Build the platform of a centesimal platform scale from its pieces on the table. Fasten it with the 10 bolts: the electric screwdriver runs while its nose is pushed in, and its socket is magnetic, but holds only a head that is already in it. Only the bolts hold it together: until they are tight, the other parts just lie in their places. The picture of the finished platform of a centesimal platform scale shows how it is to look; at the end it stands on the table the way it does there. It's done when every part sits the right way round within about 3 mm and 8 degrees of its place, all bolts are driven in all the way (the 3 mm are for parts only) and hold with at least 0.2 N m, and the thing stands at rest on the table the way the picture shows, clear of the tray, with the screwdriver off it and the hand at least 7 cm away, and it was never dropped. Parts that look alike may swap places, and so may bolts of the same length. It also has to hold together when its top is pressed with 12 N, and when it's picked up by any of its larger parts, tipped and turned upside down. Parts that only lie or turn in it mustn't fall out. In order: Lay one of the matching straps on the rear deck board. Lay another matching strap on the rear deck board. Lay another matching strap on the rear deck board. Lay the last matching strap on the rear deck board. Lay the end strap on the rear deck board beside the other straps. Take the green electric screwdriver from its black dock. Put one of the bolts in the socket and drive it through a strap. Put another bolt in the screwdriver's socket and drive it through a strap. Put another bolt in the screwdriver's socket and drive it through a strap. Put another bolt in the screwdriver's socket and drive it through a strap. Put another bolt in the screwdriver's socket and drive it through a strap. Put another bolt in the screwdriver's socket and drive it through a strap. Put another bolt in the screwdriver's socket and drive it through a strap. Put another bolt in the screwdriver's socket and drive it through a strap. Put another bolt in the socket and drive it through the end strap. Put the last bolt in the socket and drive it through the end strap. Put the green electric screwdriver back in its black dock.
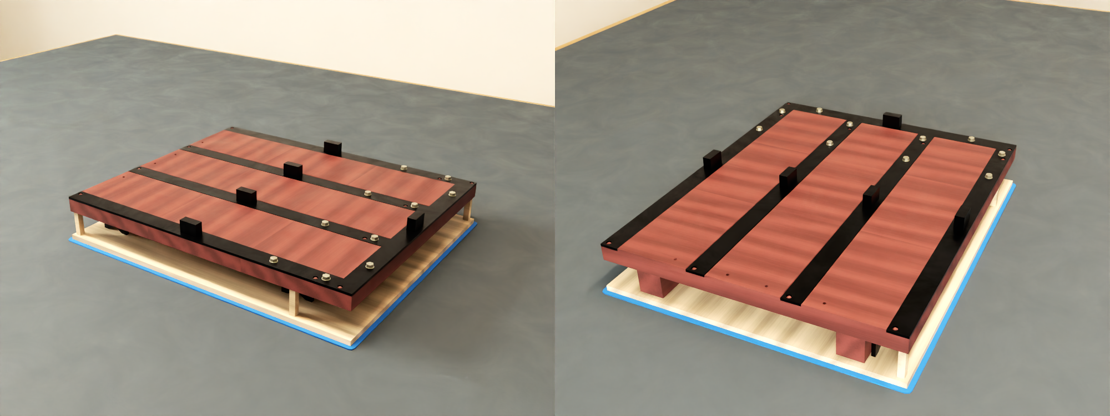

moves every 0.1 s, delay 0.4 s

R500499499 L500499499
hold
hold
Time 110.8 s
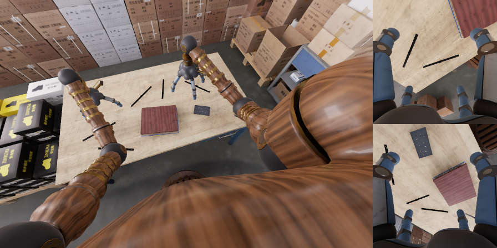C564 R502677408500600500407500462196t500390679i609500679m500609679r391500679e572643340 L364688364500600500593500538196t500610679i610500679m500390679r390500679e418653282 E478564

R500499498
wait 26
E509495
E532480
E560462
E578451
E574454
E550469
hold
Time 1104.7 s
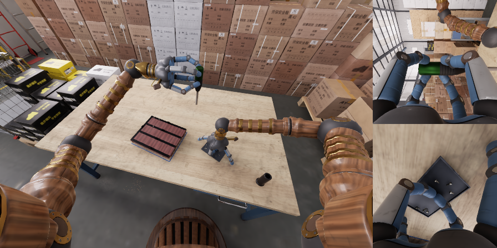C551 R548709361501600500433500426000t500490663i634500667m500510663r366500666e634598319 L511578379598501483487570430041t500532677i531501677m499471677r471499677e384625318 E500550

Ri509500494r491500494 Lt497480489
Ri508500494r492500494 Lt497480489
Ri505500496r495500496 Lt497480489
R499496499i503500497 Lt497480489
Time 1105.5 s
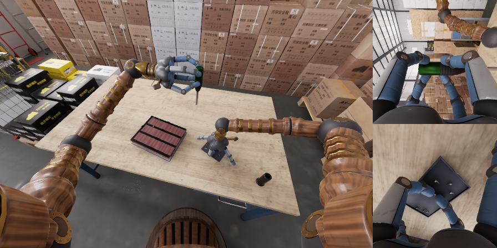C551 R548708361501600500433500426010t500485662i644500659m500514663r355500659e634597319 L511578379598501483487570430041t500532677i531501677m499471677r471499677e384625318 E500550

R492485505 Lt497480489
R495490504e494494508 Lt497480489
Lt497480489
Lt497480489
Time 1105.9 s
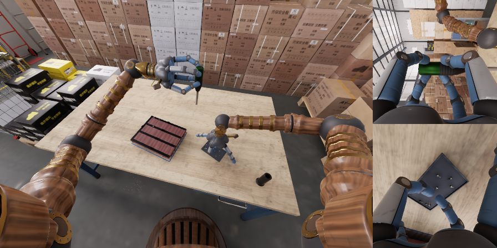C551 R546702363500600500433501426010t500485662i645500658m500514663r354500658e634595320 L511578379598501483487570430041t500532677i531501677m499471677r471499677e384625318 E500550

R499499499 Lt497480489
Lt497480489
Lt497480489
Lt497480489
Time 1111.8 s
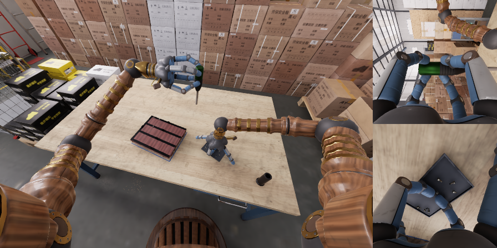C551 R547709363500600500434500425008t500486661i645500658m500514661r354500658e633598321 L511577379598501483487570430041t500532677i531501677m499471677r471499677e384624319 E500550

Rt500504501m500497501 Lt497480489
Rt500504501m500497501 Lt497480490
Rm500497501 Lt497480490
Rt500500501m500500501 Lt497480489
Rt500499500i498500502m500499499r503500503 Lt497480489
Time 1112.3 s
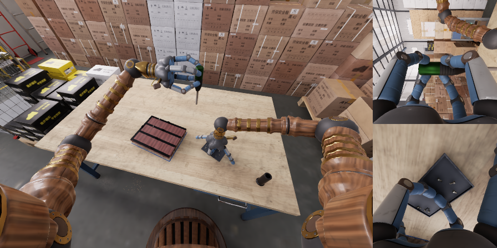C551 R547709363500600500434500425000t500491661i645500658m500509661r354500658e633598321 L511577379598501483487570430041t500532677i531501677m499471677r471499677e384624319 E500550

Ri494500505r506500505 Lt497480489
Ri493500506r507500506 Lt497480489
Ri494500505r504500503 Lt497480489
R501502499i495500504r505500503 Lt497480489
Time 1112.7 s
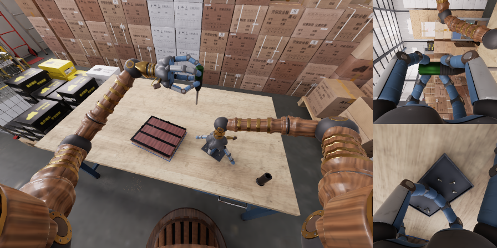C551 R547709363500600500434500425000t500493662i645500658m500508662r354500658e633598321 L511577379598501483487570430041t500532677i531501677m499471677r471499677e384624319 E500550

Rm500500501r504500503 Lt497480489
Rr504500503 Lt497480489
Lt497480489
R501501499i497500502 Lt497480490
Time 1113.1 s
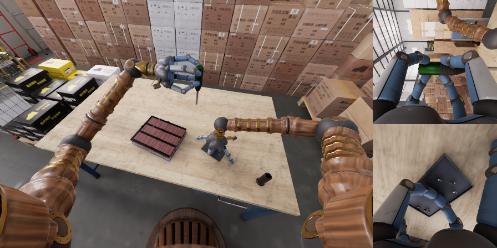C551 R547709362500600500434500425000t500493661i638500664m500508661r362500664e633598321 L511577379598501483487570430041t500532677i531501677m499471677r471499677e384624318 E500550

R501499499 Lt497480490
R501498499 Lt497480489
R501497499i497500502 Lt497480489
R501495499m500499499 Lt497480489
R500494499 Lt497480489
R500493499 Lt497480489
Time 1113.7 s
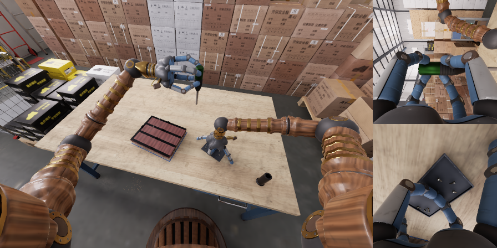C551 R547709362500600500434500425000t500492661i637500665m500508661r363500665e633598321 L511577379598501483487570430041t500532677i531501677m499471677r471499677e384624318 E500550

R500492499t500501500 Lt497480489
R500493499 Lt497480489
R499495498 Lt497480489
Lt497480489
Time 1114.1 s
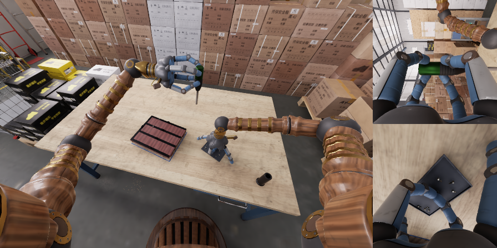C551 R547707362500600500434500425000t500492662i634500667m500508661r365500666e634597320 L511577379598501483487570430041t500532677i531501677m499471677r471499677e384624318 E500550

Lt497480490
Lt497480490
Lt497480489
Lt497480489
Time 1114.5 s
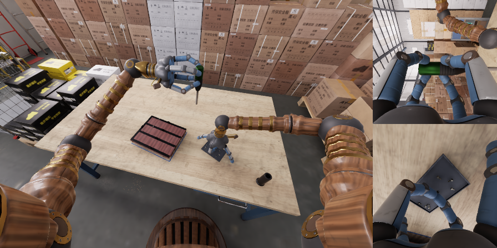C551 R547704362500600500434500425000t500493662i634500667m500508662r365500666e634595320 L511577379598501483487570430041t500532677i531501677m499471677r471499677e384624318 E500550

Lt497480489
Lt497480489
Lt497480489
R500502499 Lt497480489
R500506499e496502503 Lt497480489
R500509499 Lt497480489
R500507500 Lt497480489
R500504500 Lt497480490
R500501499m500499500 Lt497480490
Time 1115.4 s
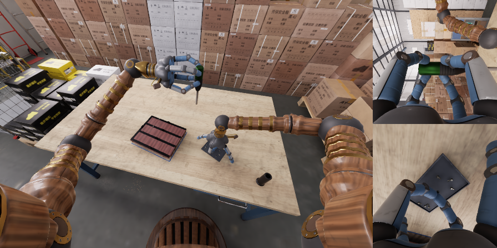C551 R547705362500600500434500425000t500493662i634500667m500508662r365500666e634596321 L511577379598501483487570430041t500532677i531501677m499471677r471499677e384624318 E500550

Rt500499500m500501500 Lt497480489
Rt500498500m500502500 Lt497480489
Rt500497500m500503500 Lt497480489
Rt500496500m500504500 Lt497480489
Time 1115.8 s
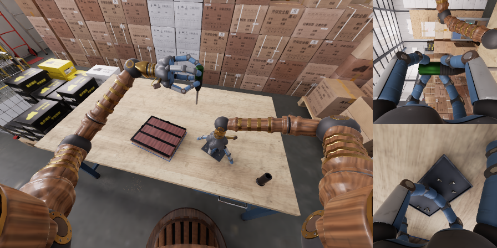C551 R547708362500600500434500425000t500493662i634500667m500508662r365500666e633597321 L511577379598501483487570430041t500532677i531501677m499471677r471499677e384624318 E500550

Rt500496500 Lt497480489
Lt497480489
Rt500499500 Lt497480489
Lt497480489
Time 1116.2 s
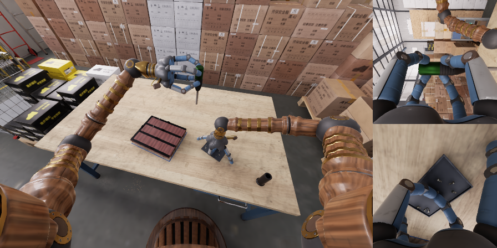C551 R547708362500600500434500425000t500490662i634500667m500510662r365500666e633597321 L511577379598501483487570430041t500532677i531501677m499471677r471499677e384624318 E500550

Lt497480489
R501500498 Lt497480490
R501501498 Lt497480490
R501502498 Lt497480489
R501503499 Lt497480489
Lt497480489
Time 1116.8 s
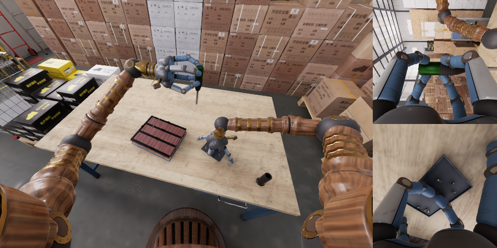C551 R547708362500600500434500425006t500487662i634500667m500513662r365500666e633597321 L511577379598501483487570430041t500532677i531501677m499471677r471499677e384624318 E500550

Lt497480489
Lt497480489
Rt500504501i512500491m500497501r490500492 Lt497480489
Lt497480489
Rm500497501 Lt497480489
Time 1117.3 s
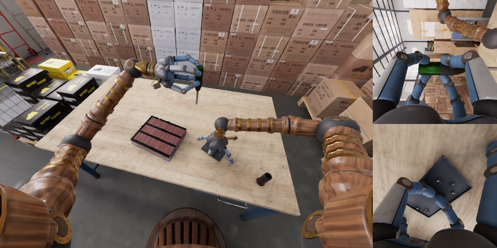C551 R547709362501600500434500425006t500487662i634500667m500513661r364500666e633597321 L511577379598501483487570430041t500532677i531501677m499471677r471499677e384624318 E500550

Rt500503502m500497502 Lt497480489
Rm500497501 Lt497480490
Rt500499501m500501501 Lt497480490
Rt500499499i499500501m500499498r503500503 Lt497480489
Ri497500502r506500505 Lt497480489
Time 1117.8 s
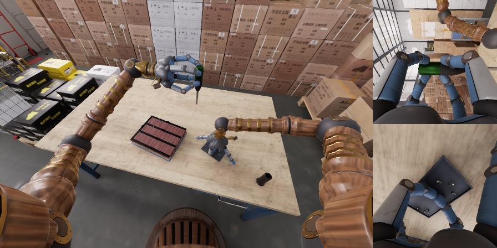C551 R547709362500600500434500425000t500492662i645500659m500509661r355500658e634597320 L511577379598501483487570430041t500532677i531501677m499471677r471499677e384624318 E500550

Ri496500503m500499500 Lt497480489
Lt497480489
Ri494500504r504500503 Lt497480489
R500501499i494500504r505500503 Lt497480489
